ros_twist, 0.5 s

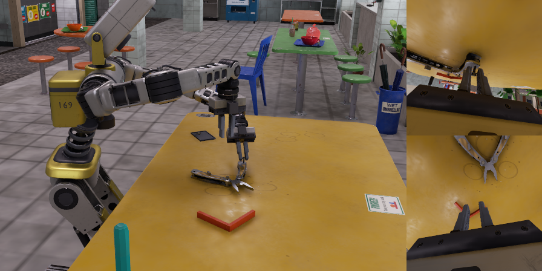R 459 -201 242, 0 0 -100, 93 35 0, 22. L 566 66 46, 3 -72 -69, 100 4 1, 13. Base. Camera 271 -1623 747, 7 94 -34, 100 -7 1

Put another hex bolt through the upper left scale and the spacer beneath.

right_twist: {linear: {x: 0.000, y: 0.000, z: 0.000}, angular: {x: 0.00, y: 0.00, z: 0.00}}
right_gripper: {position: 0.022}
left_twist: {linear: {x: 0.000, y: 0.000, z: -0.008}, angular: {x: 0.00, y: 0.00, z: 0.00}}
left_gripper: {position: 0.000}
cmd_vel: {linear: {x: 0.000, y: 0.000}, angular: {z: 0.000}}
